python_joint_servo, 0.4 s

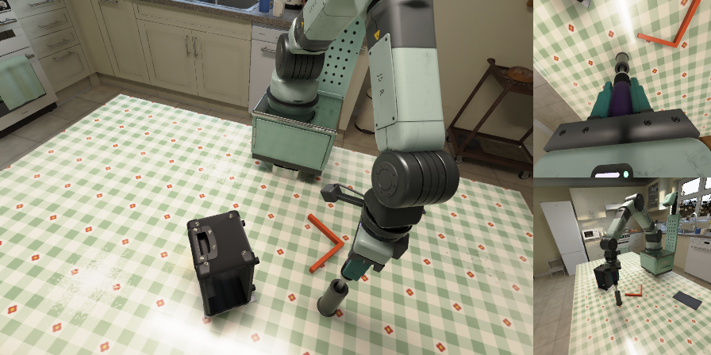R joints -25 42 2 91 -2 47 -53, 481 203 212, 0 0 -100, -99 17 0, 30. Camera 764 76 651, -70 -14 -70, -28 95 9
arm.servo_j([-0.429, 0.728, 0.032, 1.589, -0.027, 0.823, -0.929])
arm.gripper.move(0.030)

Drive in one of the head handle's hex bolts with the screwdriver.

arm.servo_j([-0.410, 0.612, 0.043, 1.530, -0.028, 1.000, -0.940])
arm.gripper.move(0.000)
